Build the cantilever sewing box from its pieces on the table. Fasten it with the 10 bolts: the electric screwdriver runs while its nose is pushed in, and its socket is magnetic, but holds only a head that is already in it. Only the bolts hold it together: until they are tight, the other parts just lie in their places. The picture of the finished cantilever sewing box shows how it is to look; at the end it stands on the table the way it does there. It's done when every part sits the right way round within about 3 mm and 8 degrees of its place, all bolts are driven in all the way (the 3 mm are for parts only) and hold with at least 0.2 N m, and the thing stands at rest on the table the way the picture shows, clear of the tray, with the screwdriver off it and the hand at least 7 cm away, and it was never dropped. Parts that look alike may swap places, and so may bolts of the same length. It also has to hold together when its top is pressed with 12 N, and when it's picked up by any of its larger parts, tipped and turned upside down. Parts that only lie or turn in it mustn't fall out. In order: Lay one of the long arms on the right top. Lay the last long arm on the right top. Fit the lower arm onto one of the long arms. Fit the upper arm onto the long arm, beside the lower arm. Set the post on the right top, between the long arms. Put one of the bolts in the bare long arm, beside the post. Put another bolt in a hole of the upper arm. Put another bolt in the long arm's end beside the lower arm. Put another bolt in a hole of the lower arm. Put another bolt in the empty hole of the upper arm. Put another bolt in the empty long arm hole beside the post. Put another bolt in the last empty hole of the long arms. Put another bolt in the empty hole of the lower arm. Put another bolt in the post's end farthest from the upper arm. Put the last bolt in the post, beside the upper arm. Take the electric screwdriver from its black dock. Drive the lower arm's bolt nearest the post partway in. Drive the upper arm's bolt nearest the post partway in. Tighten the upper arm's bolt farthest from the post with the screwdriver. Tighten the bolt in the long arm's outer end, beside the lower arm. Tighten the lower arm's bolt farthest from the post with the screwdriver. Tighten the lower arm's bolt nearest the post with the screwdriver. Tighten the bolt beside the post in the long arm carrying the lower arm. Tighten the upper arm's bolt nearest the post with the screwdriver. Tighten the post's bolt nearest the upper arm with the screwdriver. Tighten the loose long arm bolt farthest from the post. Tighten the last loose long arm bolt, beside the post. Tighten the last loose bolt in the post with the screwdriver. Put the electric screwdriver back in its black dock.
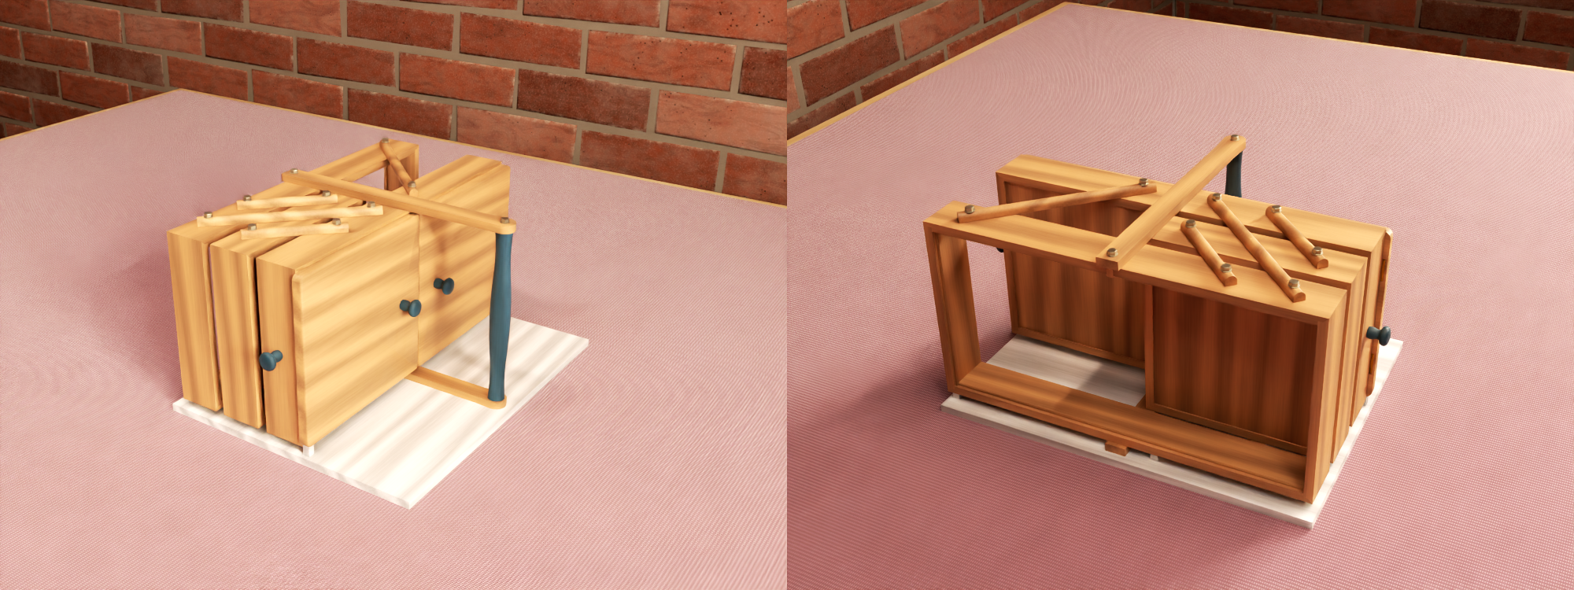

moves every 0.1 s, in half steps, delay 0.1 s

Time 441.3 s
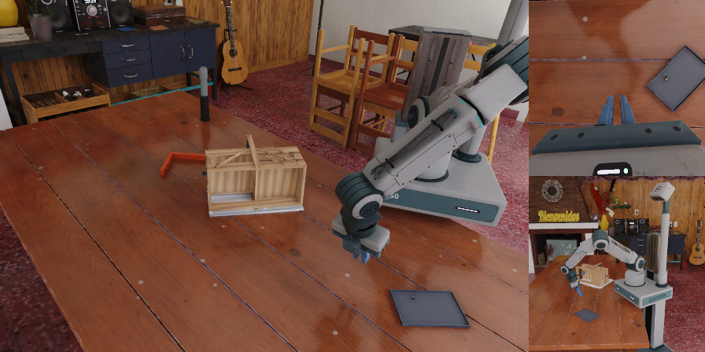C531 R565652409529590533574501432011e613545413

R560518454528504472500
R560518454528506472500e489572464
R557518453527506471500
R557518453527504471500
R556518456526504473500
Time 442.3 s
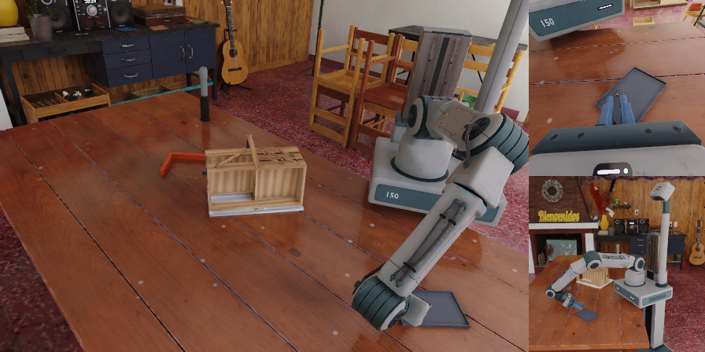C531 R587660392558558557570501428011e607572402

hold
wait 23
R503502501
R507508506500498500500
R513514512
R520522520500496500500
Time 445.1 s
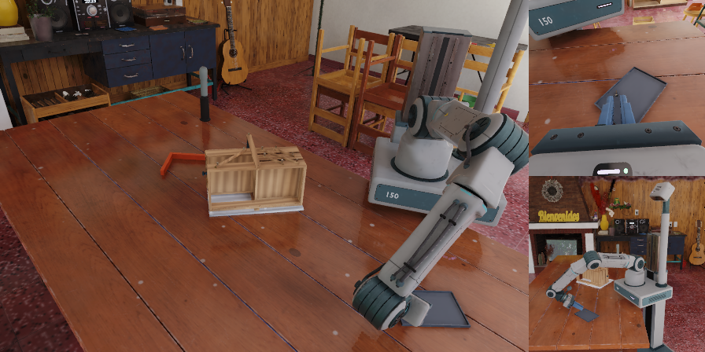C531 R588662393557558558570501429011e608572402

R521522522500496500500e522506496
R520520518
R513514512
R507508508
R505504507
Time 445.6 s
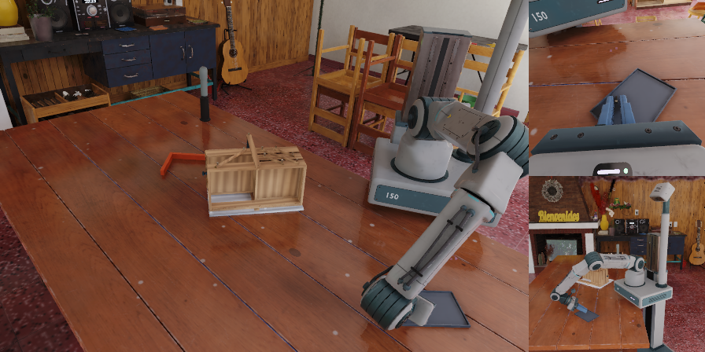C531 R592666397556558559572501430011e611573401

R507504506
hold
R503504503
hold
R501504502500498500497
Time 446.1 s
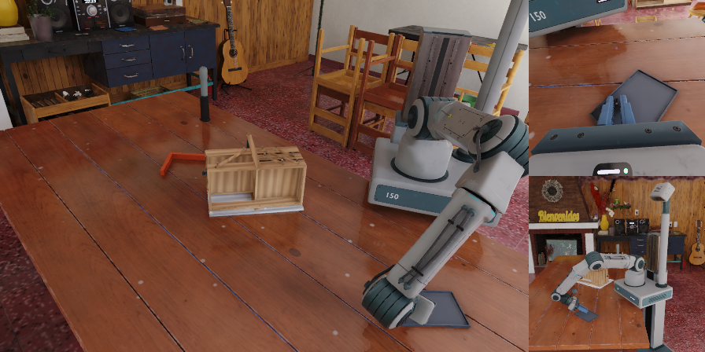C531 R593667398557558559572501430011e612572401

hold
R500504500500500500497
hold
hold
R500504500500500500497
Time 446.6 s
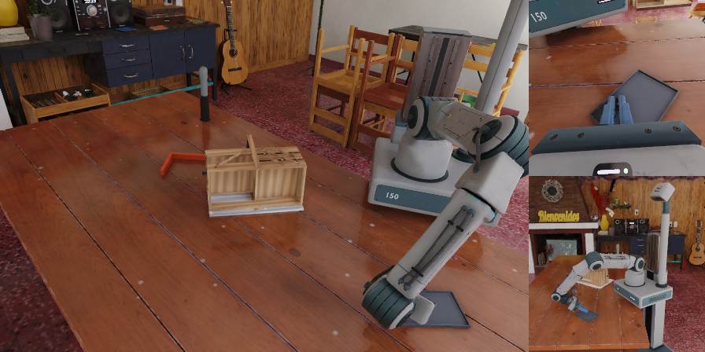C531 R593667398557558559572501430007e612573401

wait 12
R500502500
R500492500499500503500
R501478502
R489460511492504507500
R474448522484510514500
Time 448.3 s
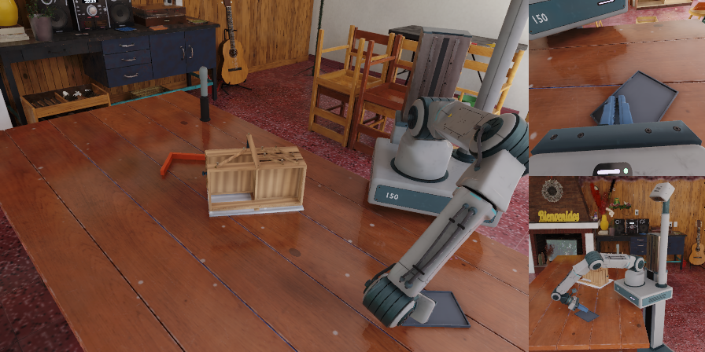C531 R593664399556558559572501430006e613568403

R453450541480514520500e509416529
R438462557479516525500
R426470566479516525500
R421470568480516527500
R421468568480516527500e486438537
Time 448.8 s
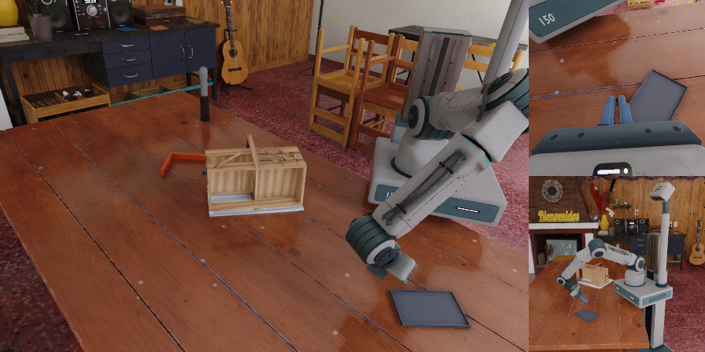C531 R579653411550577539562500421006e611548411

R424470567481516529500
R423470569483516528500
R421470570483516530500
R420468570485516529500e484454542
R423466567485516529500
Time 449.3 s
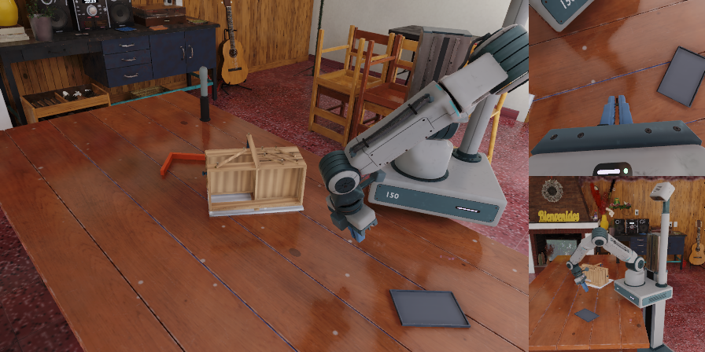C531 R559646429533593519550500413006e607534422

R423466567486516531500
R423464569486516531500e484458544
R421464570488518532500
R417464569488518532500
R416462572490516531500
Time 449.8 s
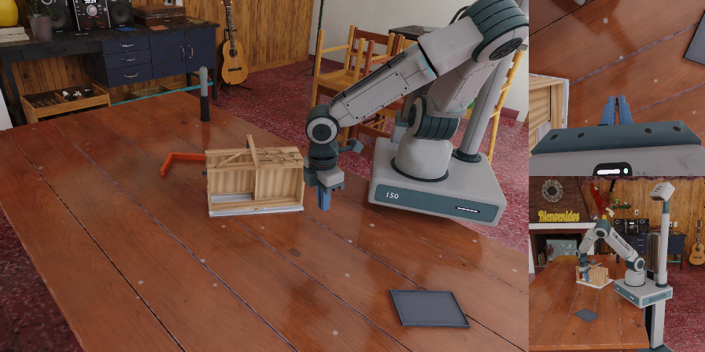C531 R539637446509600504536501407006e602524434

R419460575490516531500e479470546
R421460574491516533500
R419462575491516533500
R417462576493518533500
R416462574495518532500e478482544
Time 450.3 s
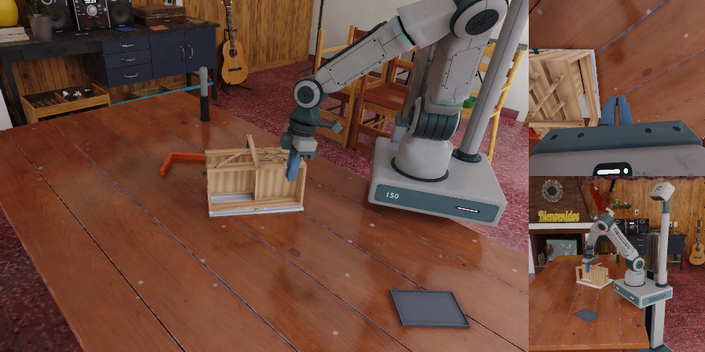C531 R518627465481598496522500402006e596516447

R426470564495516534500
R437484553497514531500
R462506535498510522500
R484524514500506511500
R499522503500502504500
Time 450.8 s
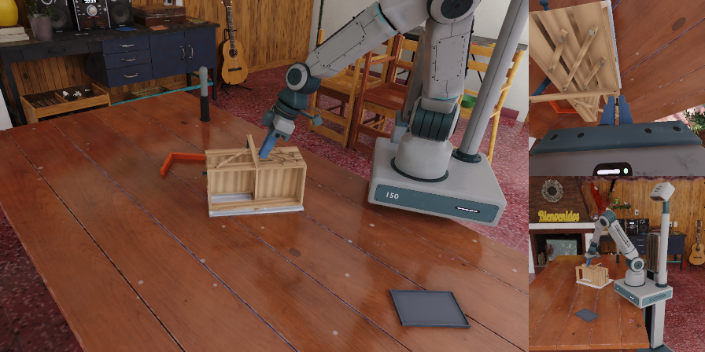C531 R503623479458591496510500400006e590514456

R500510500
hold
hold
hold
hold
hold
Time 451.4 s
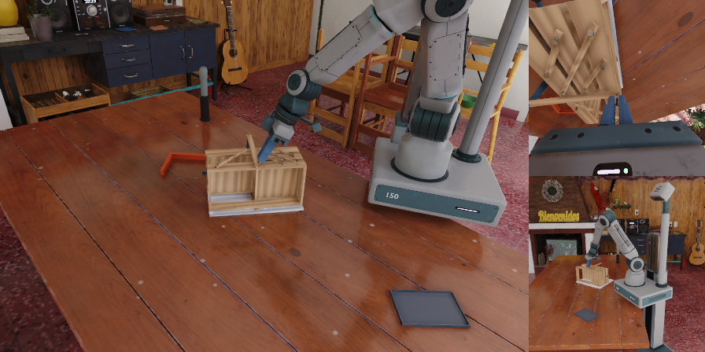C531 R503625479457590496509500400006e589514457

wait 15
R500502500
R499508498
R500512500e493506492
R500512500
R501508502
R501504502
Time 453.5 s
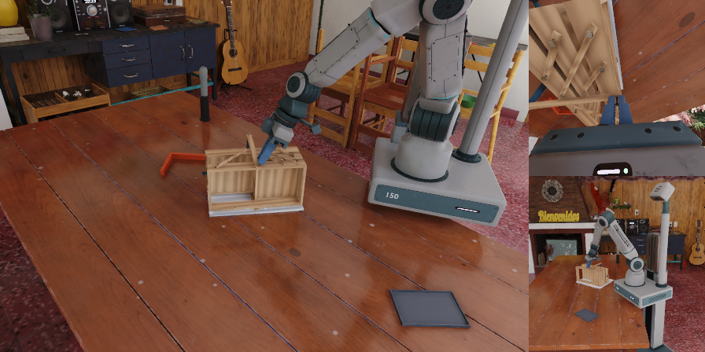C531 R502627479457590496509500400006e587515456

R501502502
R500502500
hold
hold
hold
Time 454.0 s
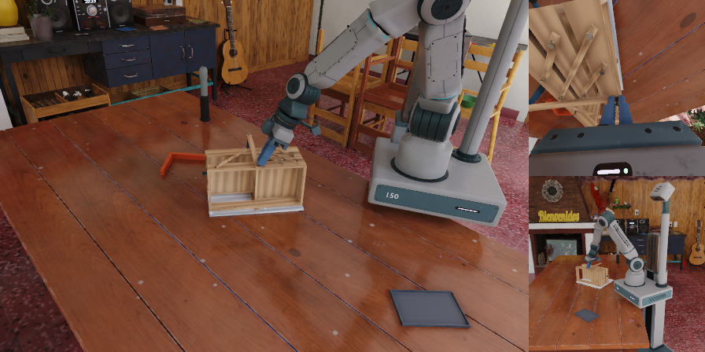C531 R503628479457590496509500400006e587515456

hold
hold
hold
hold
hold
hold
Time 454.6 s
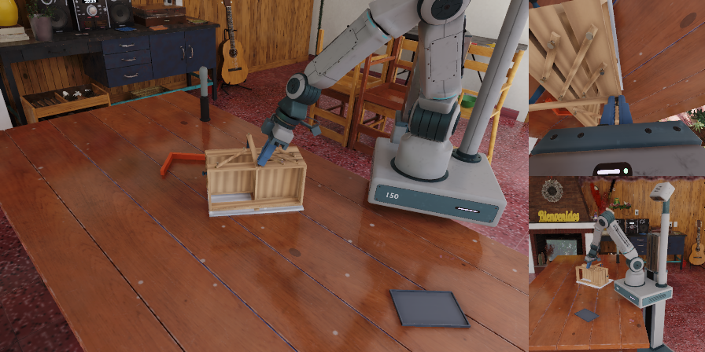C531 R503628479457590496509500400006e587515456

hold
hold
hold
hold
hold
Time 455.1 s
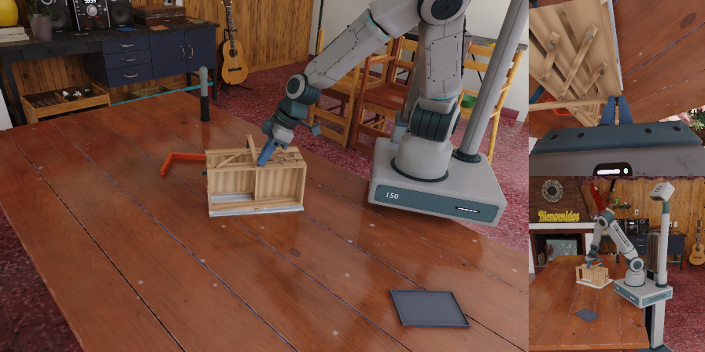C531 R503628479457590496509500400006e587515456

hold
hold
hold
hold
hold
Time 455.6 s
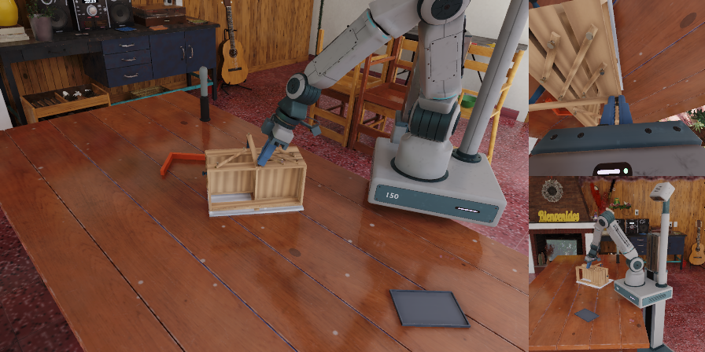C531 R503628479457590496509500400006e587515456

hold
hold
hold
hold
hold
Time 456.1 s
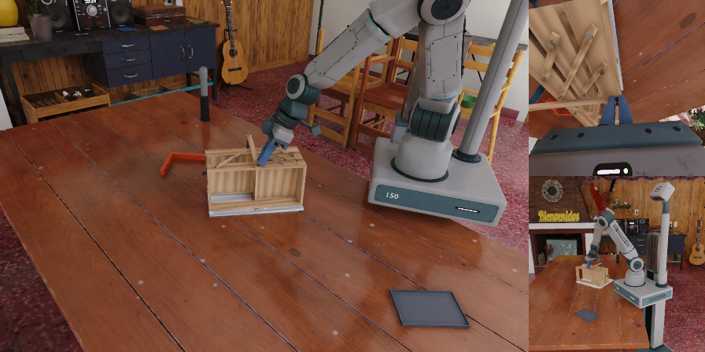C531 R503628479457590496509500400006e587515456

hold
hold
hold
hold
hold
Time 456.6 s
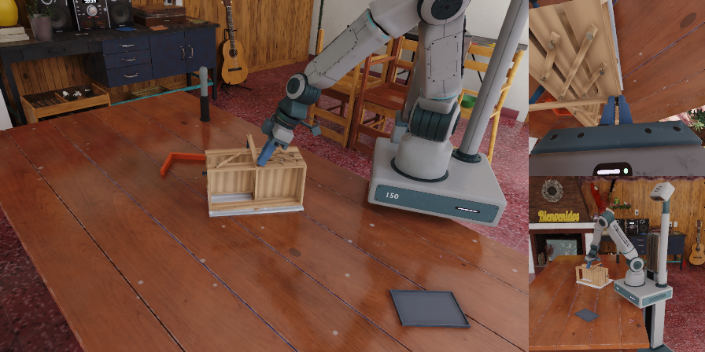C531 R503628479457590496509500400006e587515456

hold
hold
hold
hold
hold
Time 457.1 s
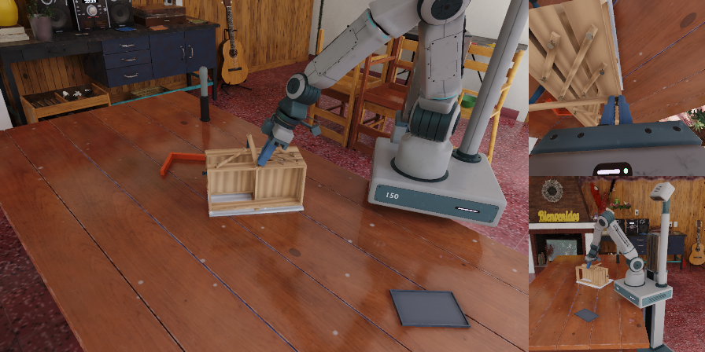C531 R503628479457590496509500400006e587515456

hold
hold
hold
hold
hold
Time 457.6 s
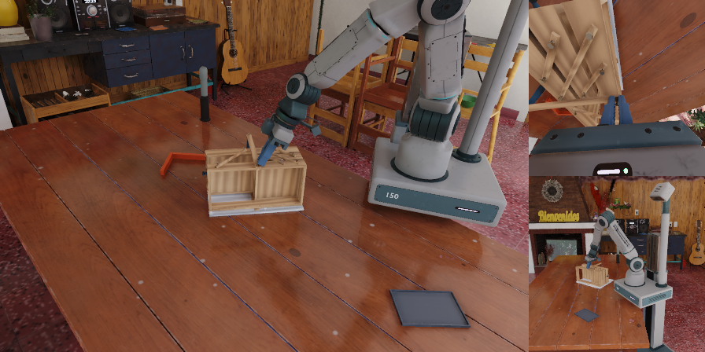C531 R503628479457590496509500400006e587515456

hold
hold
hold
hold
hold
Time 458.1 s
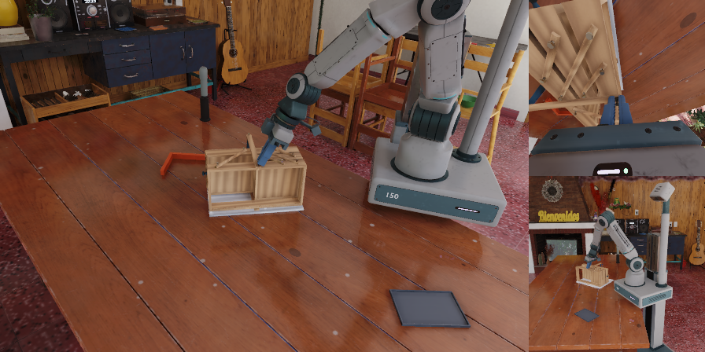C531 R503628479457590496509500400006e587515456

R500504500
hold
R500504500500500500505
hold
R500502500
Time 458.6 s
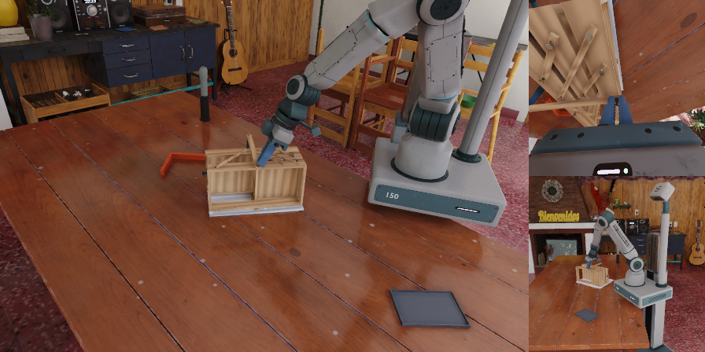C531 R503628479457590496509500400011e587515456

hold
hold
R500490500
R500474500
R507462489500492496500
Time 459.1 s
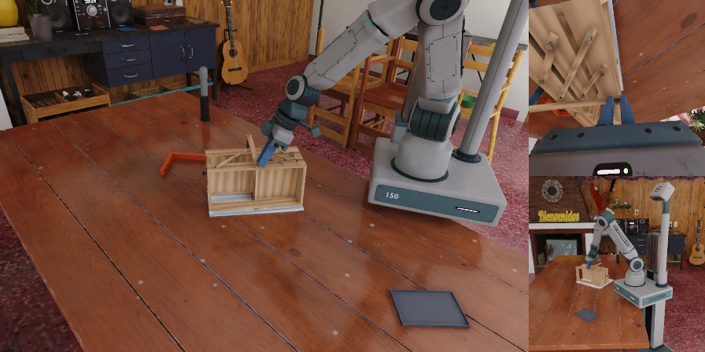C531 R502627479457590496509500400011e588514456

R517458472501482491500
R530468448503472486500
R541480427504466483500
R550492415504464483500
R551496413506464483500e534500477
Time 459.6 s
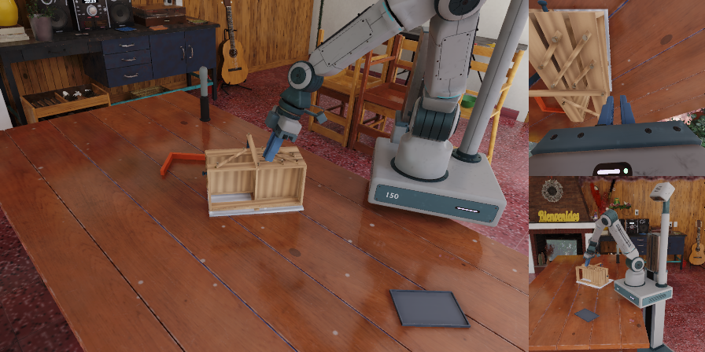C531 R509620467467594491530501404011e598512454

R549496414506464483500
R548494412508464482500
R549494414509464484500e531508474
R549492414510462486500
R549492414510464486500
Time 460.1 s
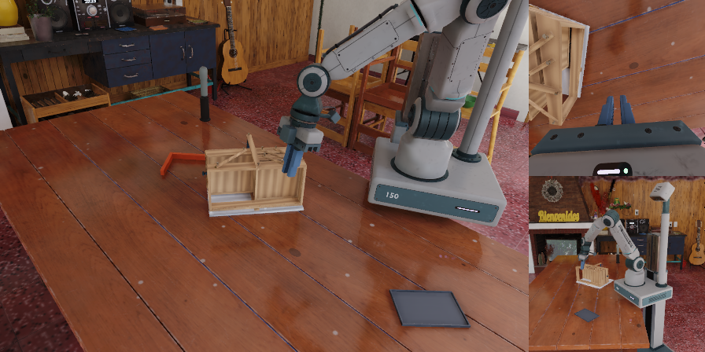C531 R522618445484598490558501419011e606513448

R550490415512464485500
R548492416512464487500e525514469
R545494419511466489500
R536496435510472492500
R523498457506480493500
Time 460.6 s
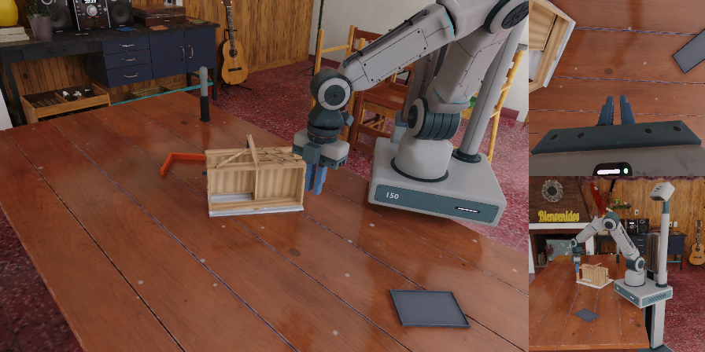C531 R534616424497600497580501440011e612516441

R511500479503490497500
R504500492
hold
hold
hold
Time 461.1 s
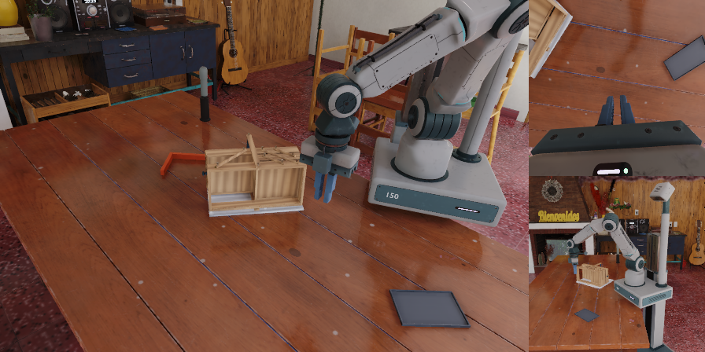C531 R536616420499600500584501446011e612517440

hold
R498500501 B499500497
R495500504500502500500 B497500491
R490500512500504500500 B494500483
R482500521500506500500 B491500476
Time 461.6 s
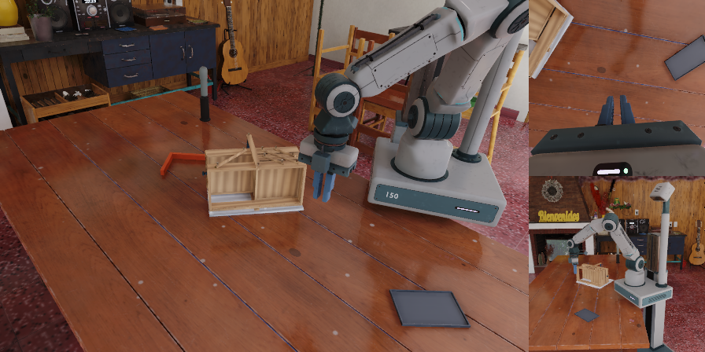C531 R534616422499600500583501444011e610517442

R479500525500506500500 B488500469
R481500522500506500500e487506494 B485500463
R482500521500506500500 B482501457
R485500523500506500500 B479501451
R486498525500506500500 B477501445
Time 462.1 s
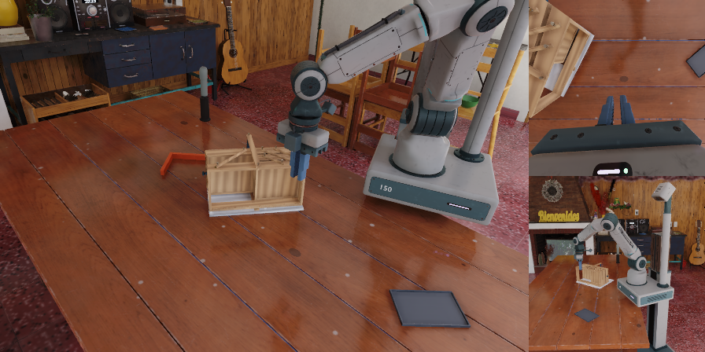C531 R522616449499600500570501429011e600518452

R486498525500506500500 B476501440
R487500522500506500500 B474501434
R489502523500506500500 B472502428
R492500524500506500500 B470502424
R496498523 B469502421
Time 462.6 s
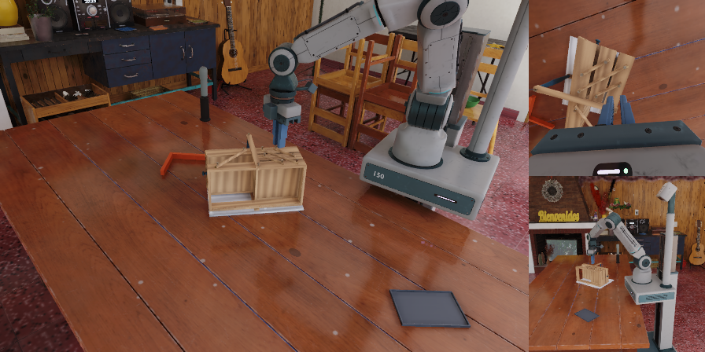C531 R515616495500600500547500411011e590518475

R497500516500504500500 B468502419
R499500513 B468502415
R499500513500504500500 B467503413
R500500511 B467503413
R501500508 B466503413
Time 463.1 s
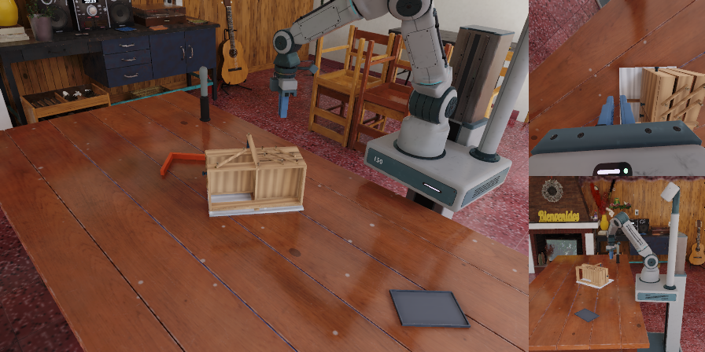C531 R523616548500600500515500401011e587519505

B467503414
R499498498 B467503415
R500498496 B468503417
R499500492 B469502421
R498500488500498500500 B471502424
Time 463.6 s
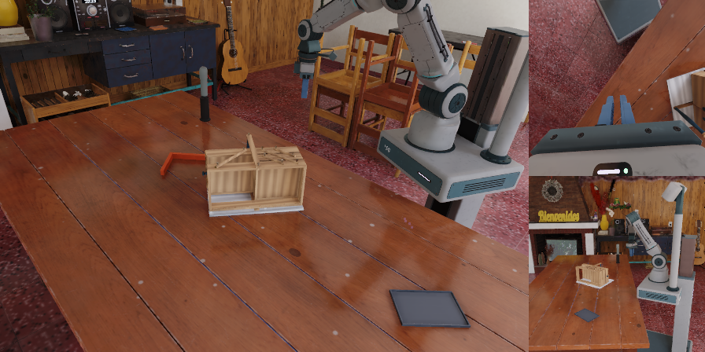C531 R548616593500600500483500401011e596519532

R494500485500496500500 B472502427
R493500488 B474502431
R493500486500496500500 B476502437
R489500481500496500500 B478502443
R487500477500494500500 B480502448
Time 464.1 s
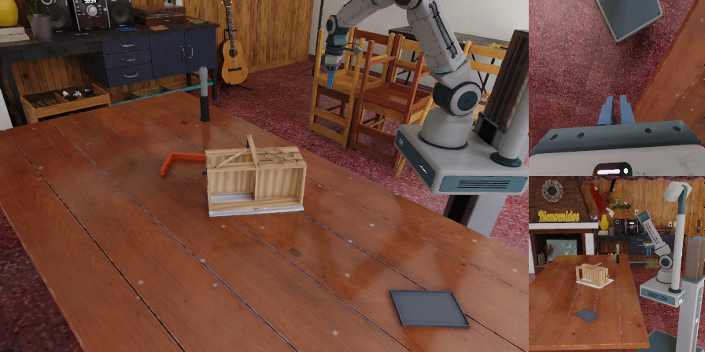C531 R576616620500600500462500408011e609518549

R486500480500494500500e500500483 B483501455
R483500478500494500500 B485501462
R480500475500494500500 B488501469
R483500477500494500500 B491501475
R481500477500494500500 B494501483
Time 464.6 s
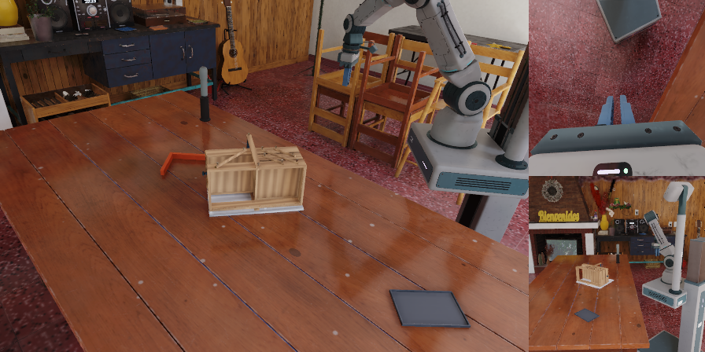C531 R591616628500600500454500411011e617518553

R479500478500494500500 B497501489
R481500477500492500500 B501501493
R485500482 B509501493
B520501488
R501500504 B531500481
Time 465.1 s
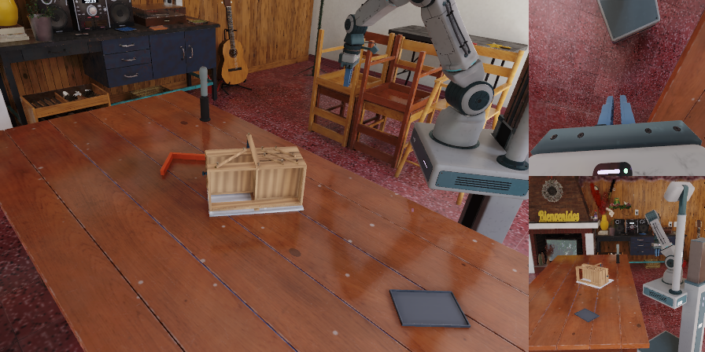C531 R588616624499600500457500410011e615517552

R510502515500504500500 B541499471
R517500523500508500500 B549498466
R517500522 B557498465
R512500515500504500500 B563497463
R507500508 B568496461
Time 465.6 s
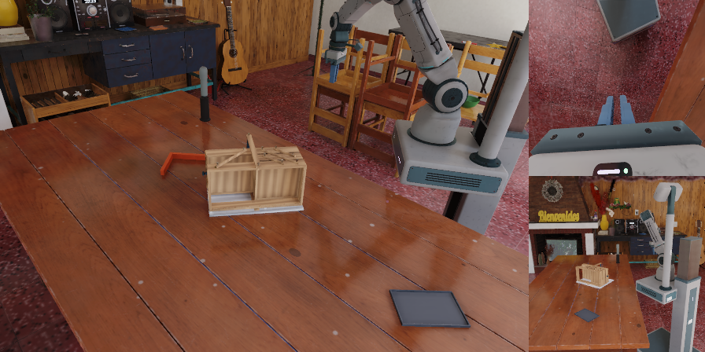C531 R574616639500600500447500415011e591517565

R505502507500502500500 B572496460
R504500505 B574496463
R498500501e492504496 B574496465
B571496465
R497500497 B568496469
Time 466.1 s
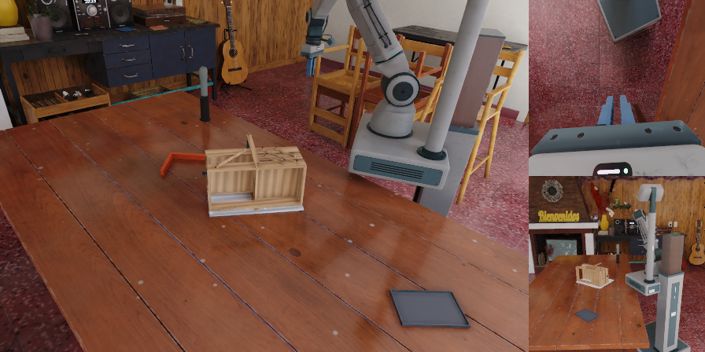C531 R551616661500600500436500423011e558518585

R497500497500498500500 B564496472
R492500495500496500500 B558497477
R486500492500496500500 B550497481
R486498490500496500500 B540498486
R488498490500496500500 B531498489
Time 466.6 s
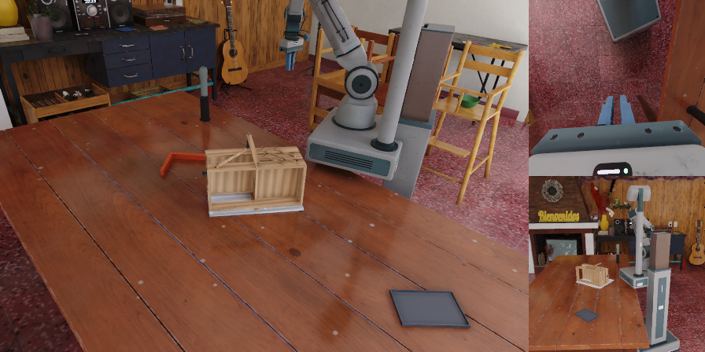C531 R532616679500600500430500428011e534518601

R488500490500496500500 B520498495
R487500488500496500500 B510498498
R487500488500496500500
R491498493
R495500498500498500500
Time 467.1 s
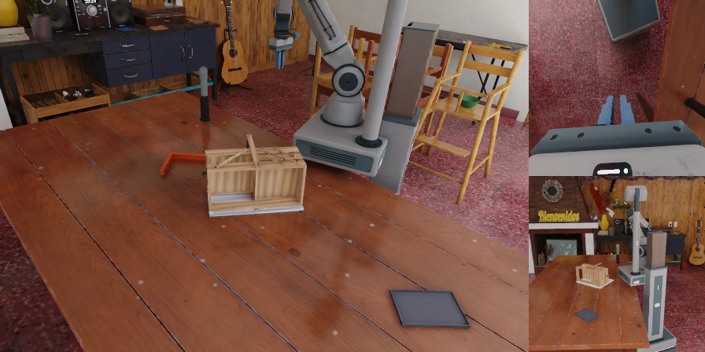C531 R523616680500600500432500427011e529517602

hold
R503500501
hold
hold
hold
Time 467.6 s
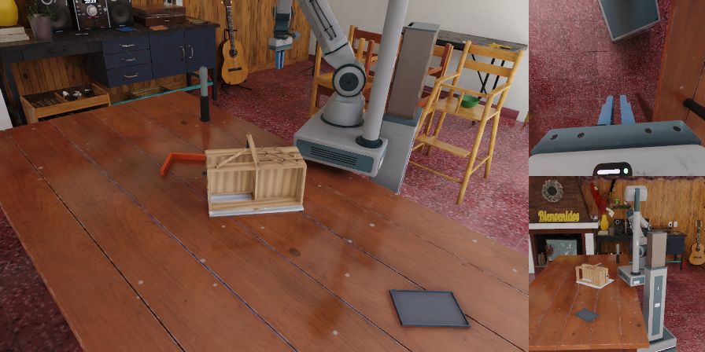C531 R524616681500600500432500426011e529517603

R497500499
hold
R500500500 B500500500
R503500501
hold
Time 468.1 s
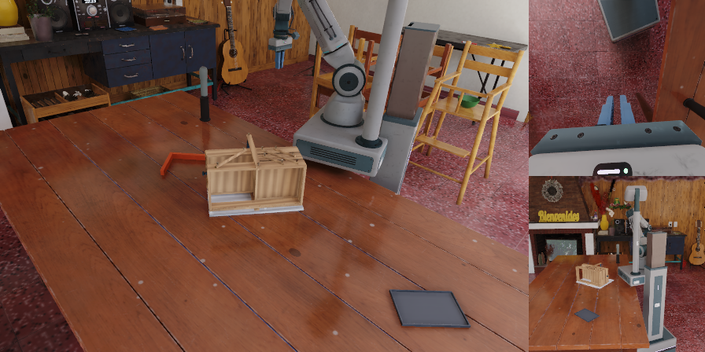C531 R524616681500600500432500427011e529517603

hold
hold
hold
hold
hold
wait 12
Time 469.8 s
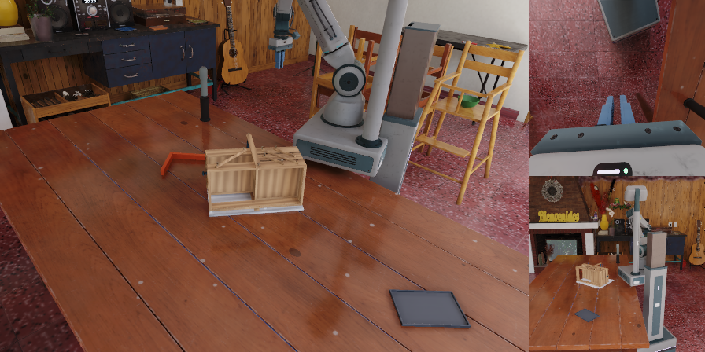C531 R524616681500600500432500427011e529517603

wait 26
R500490500
R497476499500500500540
R475470490500498500540
R447476479500498500540
R420484470500498500512
R408488464500496500500
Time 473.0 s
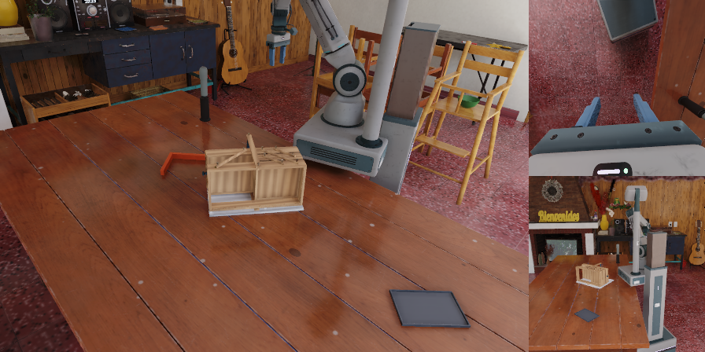C531 R517611678500600500433500426062e529516598

R400490460e470514466
R395488458500496500500
R395488458500496500500
R399488459500494500500
R404490461e470522477
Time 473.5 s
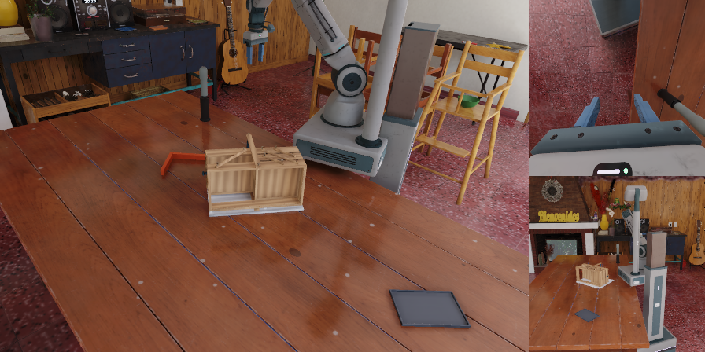C531 R491608668500600501435501424062e522520591

R402492462501496502500
R402492462501496502500
R401488462498496501500
R401488462498496501500e462534491
R400490460500496500500
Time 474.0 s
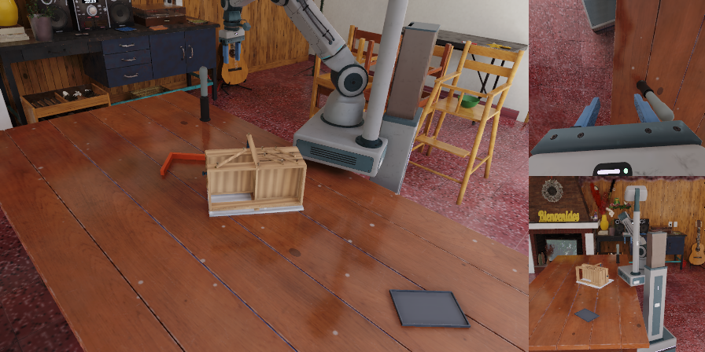C531 R466605658500600500438500422062e514528587

R404492459501496502500
R410496463501496502500
R428502473
R451506482
R475506490
